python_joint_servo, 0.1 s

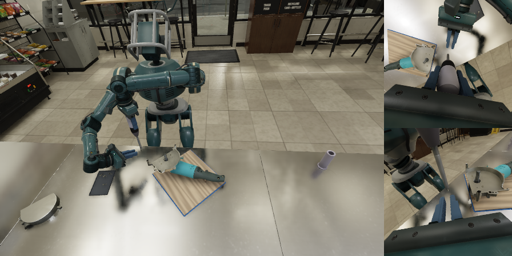R joints 60 31 -57 66 -54 108 -94, 440 -125 901, -62 66 -42, 73 69 0, 12. L joints 118 -2 -93 74 -62 94 27, 412 -91 1069, 0 0 -100, -75 -66 0, 38. Torso joints 328. Base. Camera 1075 204 1618, -75 -2 -67, 2 100 -6
right.servo_j([1.055, 0.549, -0.987, 1.145, -0.943, 1.878, -1.636])
right.gripper.move(0.012)
left.servo_j([2.064, -0.043, -1.627, 1.285, -1.079, 1.636, 0.476])
left.gripper.move(0.038)
torso.move(0.328)
base.move(0.000, 0.000, 0.000)

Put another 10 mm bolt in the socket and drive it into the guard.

right.servo_j([1.109, 0.549, -1.027, 1.077, -0.914, 1.911, -1.669])
left.servo_j([2.081, -0.032, -1.616, 1.263, -1.069, 1.664, 0.454])
left.gripper.move(0.000)
